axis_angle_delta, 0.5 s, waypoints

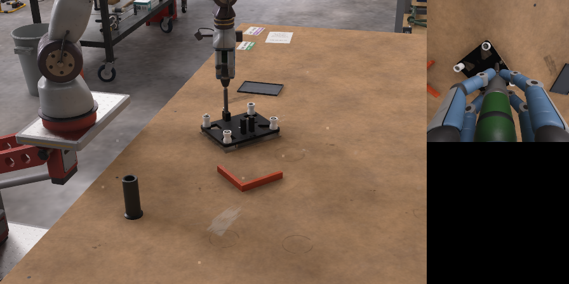R 706 246 187, 0 0 -100, -23 97 0, 5, tips 21 -11 145, 18 10 145, -18 4 145, -18 -7 146. Base. Camera 1272 -1524 928, -29 84 -46, 95 31 -4

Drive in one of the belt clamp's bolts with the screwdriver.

position: 0.0 -0.1 0.2; rotation: -0.43 0.87 -0.25 0.4; gripper: 0.0; thumb: -0.2 2.1 -1.2; index: 0.0 -3.3 -2.2; middle: 0.0 -3.1 -2.3; ring: 0.0 3.2 -2.2
base: 0.0 0.0 0.0
